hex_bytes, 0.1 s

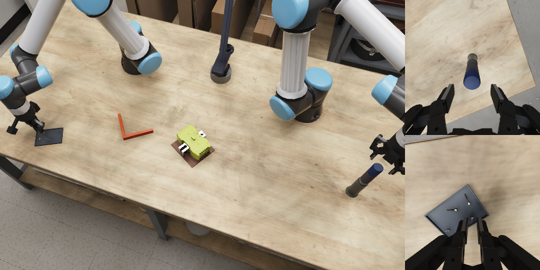R -709 1165 723, 0 100 0, -89 0 46, 16. L 574 955 453, 0 100 0, 65 0 -76, 62. Camera 1221, -1 86 51, 100 1 0

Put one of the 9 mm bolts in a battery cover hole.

800800800800800800DCD800800800800800800463
